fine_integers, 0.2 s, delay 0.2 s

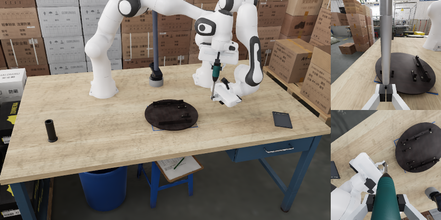R 464 207 324, 2 -1 -100, -47 -88 0, 36. L 463 217 136, 14 -98 -14, -99 -14 0, 1. Camera 1710 -426 961, -80 23 -56, 26 97 4
46443,20665,32444,30412,-7598,274,3580,46306,21666,13584,14198,-12345,12334,109

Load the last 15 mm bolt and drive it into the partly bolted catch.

46441,20653,32257,30308,-7994,273,2663,46300,21623,13702,14175,-12340,12346,0
